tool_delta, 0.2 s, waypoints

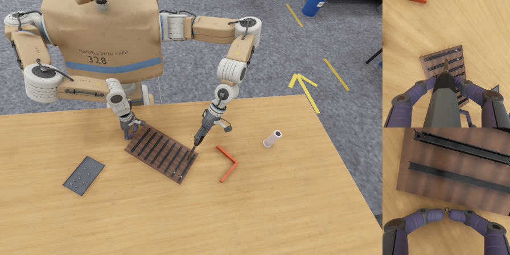R -180 878 446, 11 99 -4, -31 0 -95, 5, tips 0 -11 130, 0 11 130. L 119 703 348, -27 90 -33, -57 -43 -70, 23, tips 0 19 145, 0 -21 146. Base. Camera 1637, 11 86 49, 99 -12 0

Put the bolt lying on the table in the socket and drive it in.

R499501500500500500499t500501502i500498500 L500500499500500500485t500477489i500535483 B500500500
